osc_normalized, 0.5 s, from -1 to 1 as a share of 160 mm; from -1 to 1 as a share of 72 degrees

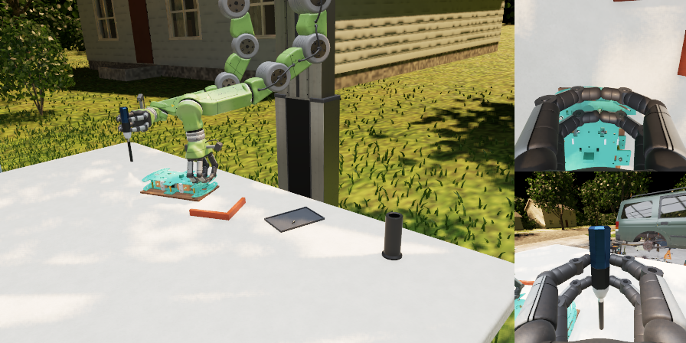R 593 -235 221, 84 54 1, 54 -84 1, 21, tips 19 -18 145, 18 19 144, -18 18 145, -18 -18 144. L 496 84 47, -5 11 -99, 93 38 0, 0, tips 18 7 129, 18 -6 128, -18 -7 128, -18 7 128. Base. Camera 1262 1208 550, -63 -70 -33, -73 68 -5

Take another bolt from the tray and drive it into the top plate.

[0.000, 0.000, 0.000, 0.000, 0.000, 0.000, 0.91, 0.000, 0.000, 0.000, 0.000, 0.000, 0.000, 0.000, 0.000, 0.000, 0.000, 0.000, 0.000, 0.002, 0.000, -0.013, 0.000, 0.000, 0.000, 0.90, 0.000, 0.034, 0.015, 0.000, -0.041, 0.018, 0.000, -0.034, 0.020, 0.000, 0.046, 0.024, 0.000, 0.000, 0.000]
